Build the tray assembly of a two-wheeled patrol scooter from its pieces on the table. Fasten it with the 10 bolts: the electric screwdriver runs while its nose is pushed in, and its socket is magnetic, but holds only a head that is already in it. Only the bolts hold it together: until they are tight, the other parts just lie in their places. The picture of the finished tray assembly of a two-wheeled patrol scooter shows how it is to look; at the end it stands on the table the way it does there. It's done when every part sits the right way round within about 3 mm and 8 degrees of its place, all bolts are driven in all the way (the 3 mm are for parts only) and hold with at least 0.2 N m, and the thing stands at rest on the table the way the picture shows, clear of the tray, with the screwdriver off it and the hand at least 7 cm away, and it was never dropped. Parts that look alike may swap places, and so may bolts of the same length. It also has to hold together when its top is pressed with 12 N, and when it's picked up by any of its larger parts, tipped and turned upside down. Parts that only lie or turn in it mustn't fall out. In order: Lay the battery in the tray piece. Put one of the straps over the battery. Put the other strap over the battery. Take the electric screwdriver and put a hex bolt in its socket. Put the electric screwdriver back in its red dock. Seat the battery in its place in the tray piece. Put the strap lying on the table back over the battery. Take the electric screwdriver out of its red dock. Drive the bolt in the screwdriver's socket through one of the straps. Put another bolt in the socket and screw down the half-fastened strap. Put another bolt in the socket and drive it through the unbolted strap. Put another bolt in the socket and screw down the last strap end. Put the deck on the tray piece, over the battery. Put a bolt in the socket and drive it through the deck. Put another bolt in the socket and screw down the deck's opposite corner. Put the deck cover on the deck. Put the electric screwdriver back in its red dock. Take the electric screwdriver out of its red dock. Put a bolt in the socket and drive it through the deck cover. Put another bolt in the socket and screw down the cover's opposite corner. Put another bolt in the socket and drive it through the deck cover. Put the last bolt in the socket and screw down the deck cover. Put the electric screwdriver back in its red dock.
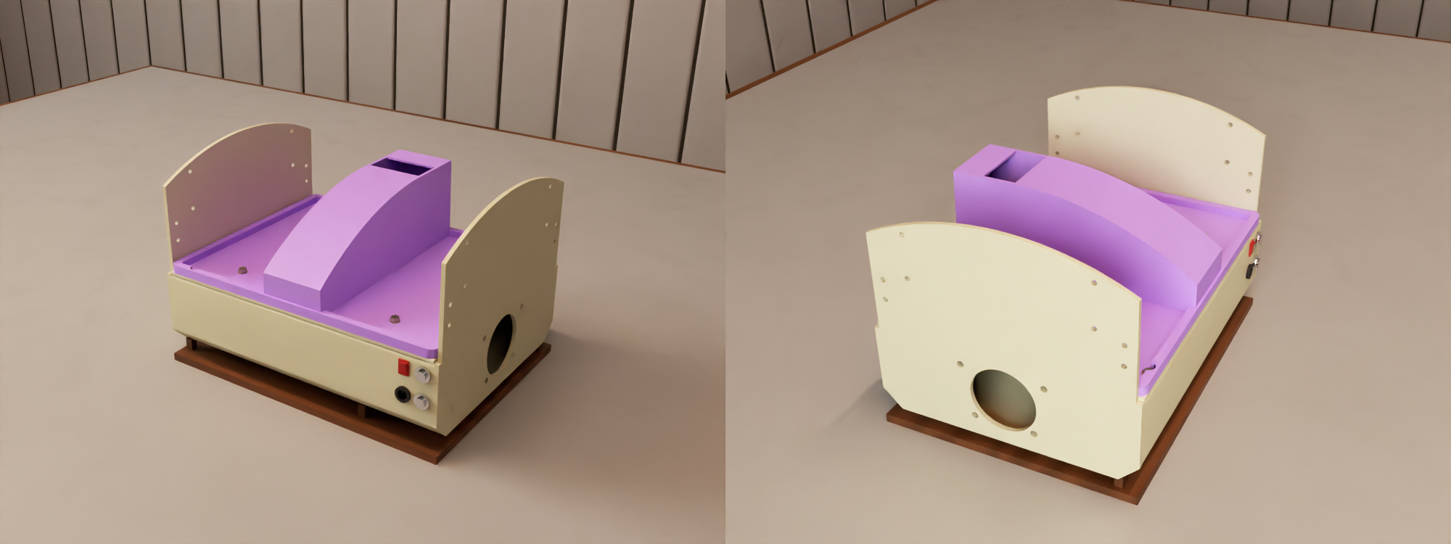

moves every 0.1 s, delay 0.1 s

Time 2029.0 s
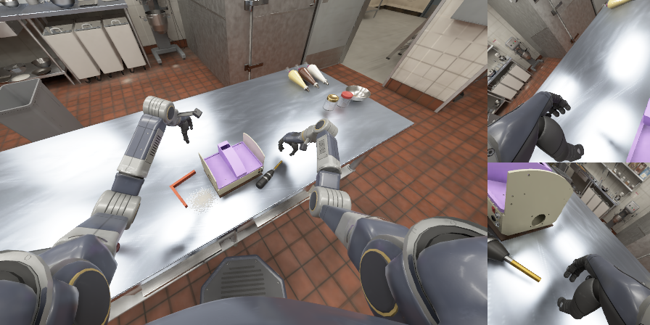C554 R554661383499600500424499565038t515521624i524574625m506573625r490540566l479539559e563618293 L439629380500600500508500400069t515496624i521411625m504411625r488410621l472409609e417609286

R486486482
R483487481
R480488479499500500500
R478489478
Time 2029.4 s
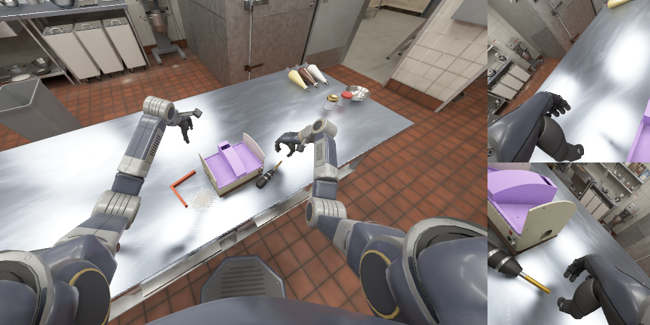C554 R547655375499600500424499565038t515521624i524574625m506573625r490540566l479539559e560624287 L439629380500600500508500400069t515496624i521411625m504411625r488410621l472409609e417609286

R481490481
R486492485
R491495490
hold
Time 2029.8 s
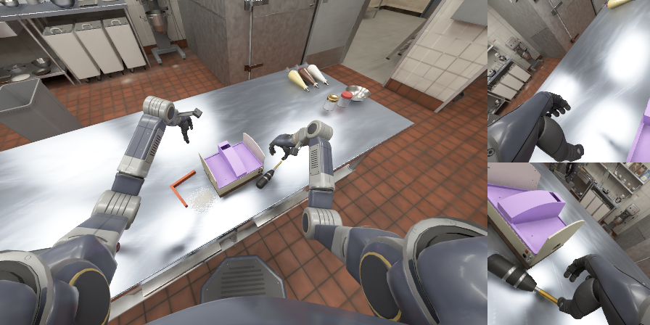C554 R540652368499600500424500565038t515521624i524574625m506573625r490540566l479539559e557627282 L439629380500600500508500400069t515496624i521411625m504411625r488410621l472409609e417609286

hold
hold
hold
hold
hold
